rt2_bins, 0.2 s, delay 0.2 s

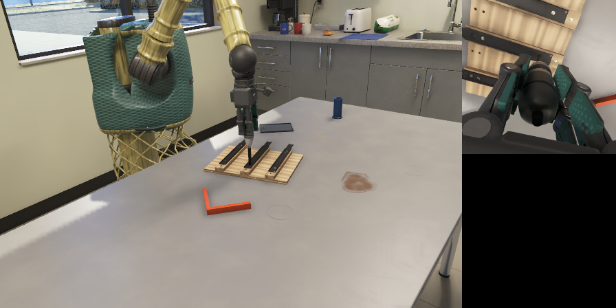R 538 -573 926, 3 2 -100, -27 -96 -3, 33. Base. Camera 678 -1735 1374, -16 89 -42, 99 15 -6

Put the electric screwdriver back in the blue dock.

0 128 128 130 128 128 128 203 128 128 128
